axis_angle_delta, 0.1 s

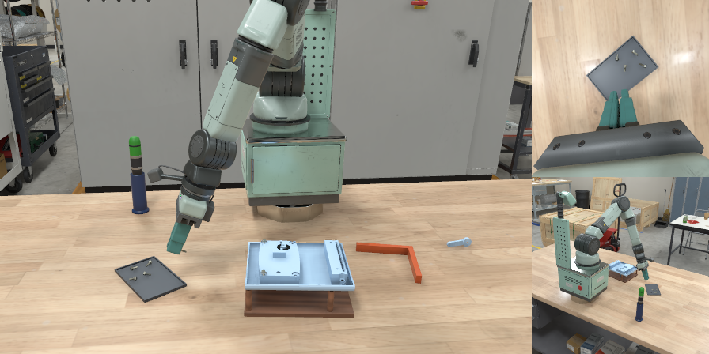R 343 -298 80, 2 -38 -93, -100 -6 0, 7. Camera 1257 -218 573, -93 11 -35, 11 99 1

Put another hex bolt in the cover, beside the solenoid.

position: -0.4 2.9 2.1; rotation: -0.90 -0.07 0.44 7.5; gripper: 0.4
